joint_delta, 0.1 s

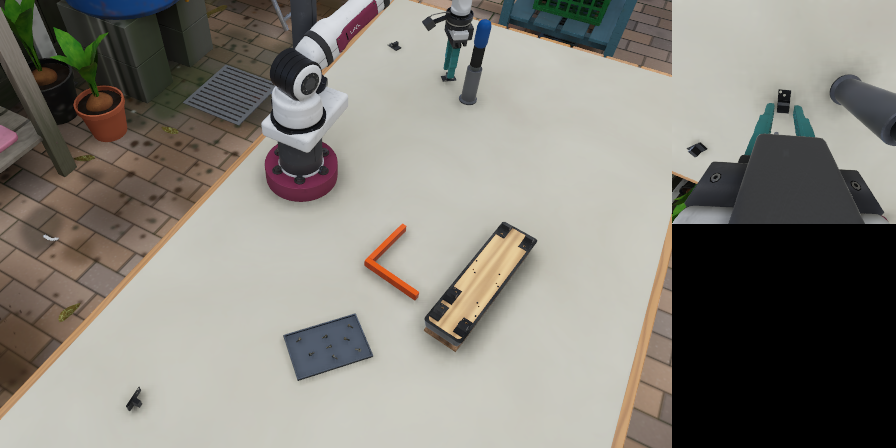R joints -73 65 55 -19 70 16, 159 517 792, 0 0 -100, 60 -80 0, 28. Camera 539 -804 1764, -31 55 -78, 87 49 1

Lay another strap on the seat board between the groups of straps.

R500506499502494502500
